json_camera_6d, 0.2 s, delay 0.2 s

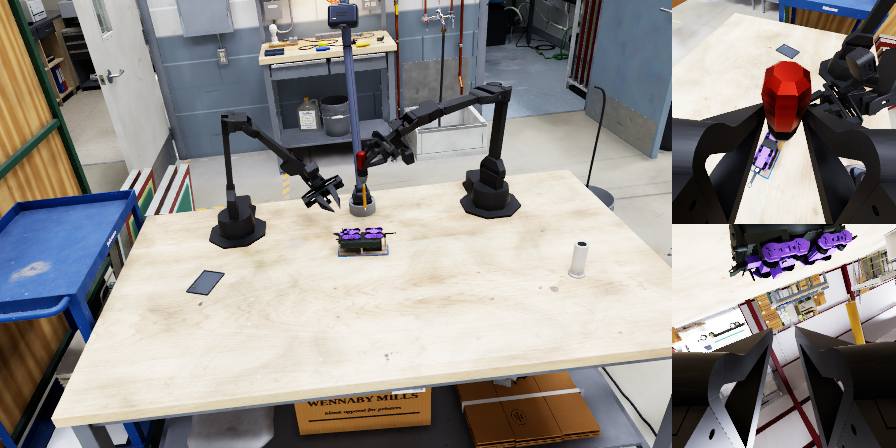R -2 -56 1731, 46 60 -65, 84 -53 11, 20. L 87 -188 1635, -73 67 11, -31 -47 83, 30. Camera 1003, -9 -85 -52
{"right": {"position": [-0.002, -0.056, 1.731], "rotation": [0.284, 0.599, 0.748, 0.841, -0.530, 0.105], "gripper": 0.020}, "left": {"position": [0.087, -0.188, 1.635], "rotation": [-0.606, -0.573, -0.552, -0.305, -0.474, 0.826], "gripper": 0.030}}

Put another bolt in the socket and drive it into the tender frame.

{"right": {"position": [-0.051, -0.011, 1.672], "rotation": [0.667, 0.401, 0.628, 0.724, -0.546, -0.420], "gripper": 0.020}, "left": {"position": [0.112, -0.146, 1.632], "rotation": [-0.593, -0.547, -0.591, -0.383, -0.454, 0.805], "gripper": 0.020}}
